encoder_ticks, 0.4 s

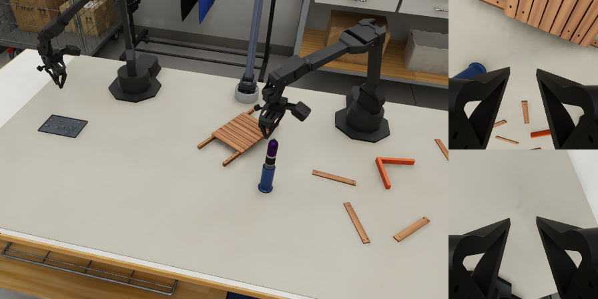R joints -68 0 128 0 52 -32, 170 -746 41, 0 0 -100, -59 -80 0, 36. L joints 52 19 85 -2 76 -53, 340 126 112, 2 2 -100, -96 26 -1, 36. Camera 1261 138 887, -72 -12 -69, -21 98 4
1272,2048,3500,2047,2644,1686,36,2636,2267,3019,2028,2911,1442,36

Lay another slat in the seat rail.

1272,2048,3500,2047,2644,1686,36,2535,2155,3135,2028,2905,1451,36
